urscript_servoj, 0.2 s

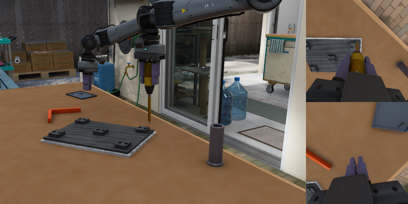R joints -22 -10 30 98 -29 -70 43, 260 -334 77, 9 8 -99, -72 -69 -12, 8. L joints -35 27 -28 129 -32 -84 -73, 132 145 192, 0 0 -100, -59 80 0, 35. Torso joints 648. Base. Camera 517 1144 400, -36 -90 -26, -93 37 1
servoj([-0.3758, -0.1702, 0.5284, 1.7168, -0.5148, -1.2260, 0.7496]) # right
rq_move(234) # right
servoj([-0.6144, 0.4794, -0.4959, 2.2436, -0.5621, -1.4694, -1.2729]) # left
rq_move(160) # left
set_torso([0.648])
set_base([0.000, 0.000, 0.0000])

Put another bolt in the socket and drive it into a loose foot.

servoj([-0.2616, -0.1866, 0.7059, 1.6572, -0.5253, -1.2834, 0.7923]) # right
rq_move(231) # right
servoj([-0.6176, 0.4752, -0.4923, 2.2455, -0.5630, -1.4720, -1.2769]) # left
rq_move(185) # left
set_base([0.000, 0.000, 0.0001])
